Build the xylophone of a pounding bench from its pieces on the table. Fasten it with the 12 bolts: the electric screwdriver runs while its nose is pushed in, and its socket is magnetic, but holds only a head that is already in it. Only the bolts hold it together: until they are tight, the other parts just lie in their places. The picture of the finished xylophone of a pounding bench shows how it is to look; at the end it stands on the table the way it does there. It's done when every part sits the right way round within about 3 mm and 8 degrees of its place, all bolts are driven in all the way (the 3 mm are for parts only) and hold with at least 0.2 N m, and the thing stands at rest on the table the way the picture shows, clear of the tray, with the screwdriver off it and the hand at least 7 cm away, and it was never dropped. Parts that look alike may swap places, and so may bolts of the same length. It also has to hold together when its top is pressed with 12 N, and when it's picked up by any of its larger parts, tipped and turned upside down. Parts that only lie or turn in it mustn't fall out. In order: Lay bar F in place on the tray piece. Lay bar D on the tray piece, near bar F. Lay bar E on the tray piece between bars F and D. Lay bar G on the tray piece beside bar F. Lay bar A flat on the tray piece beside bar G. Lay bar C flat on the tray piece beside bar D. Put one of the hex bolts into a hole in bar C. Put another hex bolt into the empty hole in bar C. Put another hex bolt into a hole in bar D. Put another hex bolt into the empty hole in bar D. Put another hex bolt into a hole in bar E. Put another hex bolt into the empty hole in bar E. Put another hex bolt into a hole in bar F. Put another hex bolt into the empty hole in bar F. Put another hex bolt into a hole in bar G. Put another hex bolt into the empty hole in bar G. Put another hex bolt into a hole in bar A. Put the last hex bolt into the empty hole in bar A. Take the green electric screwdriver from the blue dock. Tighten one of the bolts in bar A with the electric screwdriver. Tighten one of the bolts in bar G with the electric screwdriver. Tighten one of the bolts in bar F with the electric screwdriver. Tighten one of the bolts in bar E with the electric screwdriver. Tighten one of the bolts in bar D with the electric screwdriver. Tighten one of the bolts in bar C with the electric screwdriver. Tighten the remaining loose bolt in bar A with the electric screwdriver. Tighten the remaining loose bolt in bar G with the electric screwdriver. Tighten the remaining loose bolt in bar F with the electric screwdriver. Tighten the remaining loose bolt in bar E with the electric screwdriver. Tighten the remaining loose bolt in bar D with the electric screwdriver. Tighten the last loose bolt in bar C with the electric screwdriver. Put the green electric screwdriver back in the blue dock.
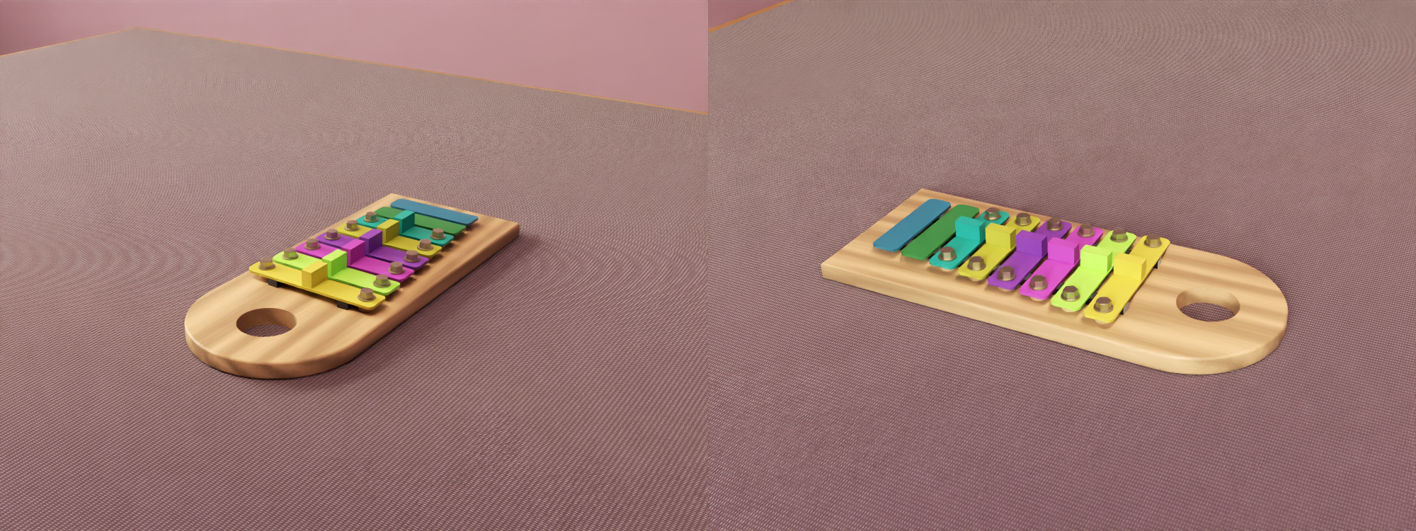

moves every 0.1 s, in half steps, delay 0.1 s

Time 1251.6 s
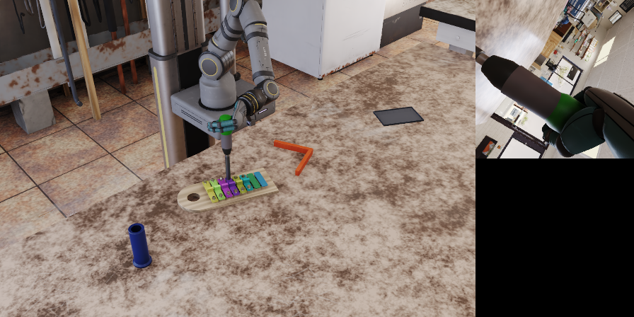C535 R476690556404515478520484403000t512536602i517540603m504536601e501639654

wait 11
R501510498
hold
hold
hold
hold
hold
hold
hold
hold
R499500497
R501426498
R501346498
R500338500
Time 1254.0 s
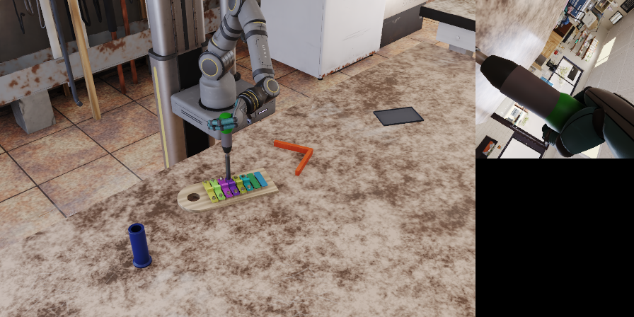C535 R476686555404515478520485403000t513535602i517540603m504536601e500638655

R496392502
hold
hold
hold
hold
